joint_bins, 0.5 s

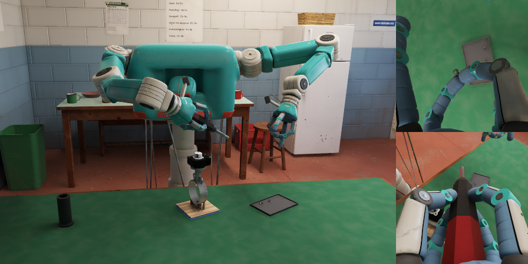R joints 79 14 -50 39 125 -97 37, 482 34 329, -56 66 -50, 81 31 -50, 21, tips 0 -17 123, 18 0 122, 0 18 123, -16 0 123. L joints 50 103 -70 139 -110 29 -61, 367 314 242, 46 -40 -80, -56 -83 9, 0, tips 0 5 111, 75 0 122, 0 -5 111, -76 0 122. Torso joints 507. Base. Camera 1522 -62 587, -96 8 -27, 8 100 1

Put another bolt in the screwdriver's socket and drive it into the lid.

127 129 129 130 128 129 128 12 128 128 128 128 128 128 128 128 128 128 128 128 114 111 124 127 98 92 89 0 128 128 128 128 128 128 128 128 128 128 128 128 128 128 128 128
